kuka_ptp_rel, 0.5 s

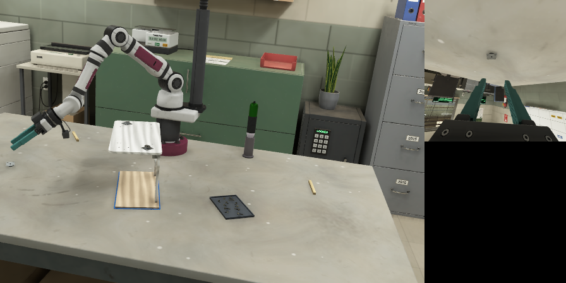R joints 42 49 103 40 -32 -12, 404 -433 88, 41 -69 -60, 85 53 -3, 42. Camera 1778 473 669, -94 -15 -32, -19 98 9

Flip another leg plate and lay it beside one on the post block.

PTP_REL {A1 0.36, A2 1.88, A3 -0.04, A4 0.81, A5 -2.75, A6 -0.08}
